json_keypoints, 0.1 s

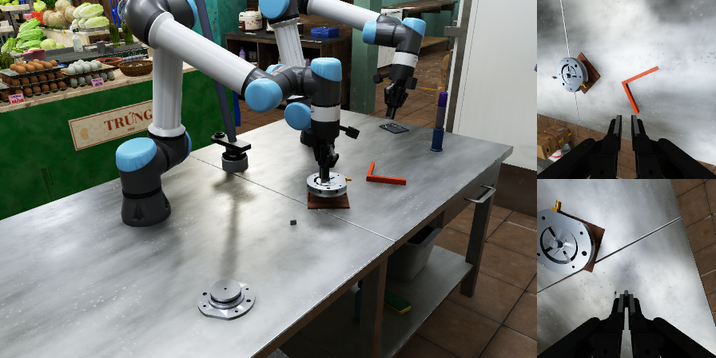R 514 -106 175, 0 -1 -100, 89 -45 0, 4. L 465 314 231, 0 -34 -94, 0 94 -34, 13. Camera 1184 -959 673, -65 62 -43, 70 71 -4
{"right": {"points": [514.1, -105.6, 295.2, 502.8, -101.0, 175.2, 524.5, -112.0, 175.2]}, "left": {"points": [465.0, 355.7, 343.8, 464.6, 329.8, 225.5, 464.6, 298.8, 236.8]}}

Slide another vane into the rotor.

{"right": {"points": [488.4, -59.5, 306.9, 478.5, -57.1, 186.9, 497.6, -63.5, 186.9]}, "left": {"points": [464.9, 355.8, 343.9, 464.6, 329.9, 225.6, 464.6, 298.9, 236.9]}}
